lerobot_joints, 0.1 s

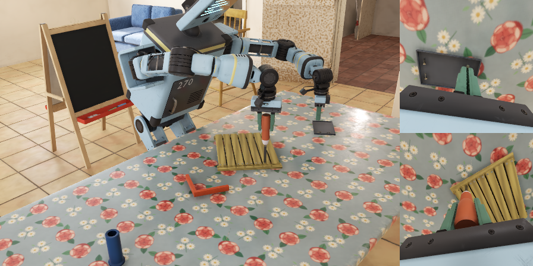R joints 135 13 -115 72 -67 75 112, 594 -79 173, 0 1 -100, -86 -50 -1, 34. L joints 103 59 -88 84 -95 78 -125, 541 418 39, 0 -2 -100, -50 86 -2, 3. Torso joints 388. Base. Camera 1414 -1212 810, -66 62 -43, 70 71 -4
{"right_j1.pos": 135.3, "right_j2.pos": 13.2, "right_j3.pos": -115.1, "right_j4.pos": 71.7, "right_j5.pos": -66.6, "right_j6.pos": 75.5, "right_j7.pos": 111.7, "right_grip.pos": 31, "left_j1.pos": 103.4, "left_j2.pos": 59.4, "left_j3.pos": -87.5, "left_j4.pos": 84.0, "left_j5.pos": -95.4, "left_j6.pos": 78.4, "left_j7.pos": -124.9, "left_grip.pos": 2, "t1.pos": 387.9, "forward.pos": 0.0, "left.pos": 0.0, "turn_left.pos": 0.0}

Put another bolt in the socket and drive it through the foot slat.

{"right_j1.pos": 134.7, "right_j2.pos": 13.1, "right_j3.pos": -115.3, "right_j4.pos": 71.5, "right_j5.pos": -66.8, "right_j6.pos": 75.2, "right_j7.pos": 111.5, "right_grip.pos": 0, "left_j1.pos": 102.7, "left_j2.pos": 57.3, "left_j3.pos": -85.8, "left_j4.pos": 85.6, "left_j5.pos": -91.4, "left_j6.pos": 79.7, "left_j7.pos": -118.6, "left_grip.pos": 5, "t1.pos": 387.7, "forward.pos": 0.0, "left.pos": 0.0, "turn_left.pos": 0.0}
